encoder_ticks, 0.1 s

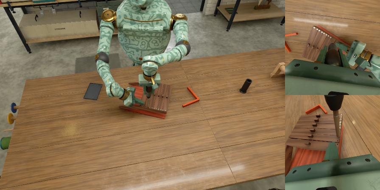R joints 76 5 -51 47 -114 93 -100, 620 39 91, -13 76 -64, 99 17 0, 0. L joints 105 8 -75 52 129 -130 -80, 637 82 222, 0 -1 -100, 17 -99 1, 34. Torso joints 229. Base. Camera 1370 120 1068, -64 -6 -77, -10 99 0
2912,2106,1471,2586,749,3102,905,0,3247,2135,1195,2636,3520,570,1138,34,229,0,0,2048

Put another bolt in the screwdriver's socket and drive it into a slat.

2912,2105,1470,2585,748,3101,904,4,3248,2133,1192,2636,3522,567,1143,0,229,0,0,2048
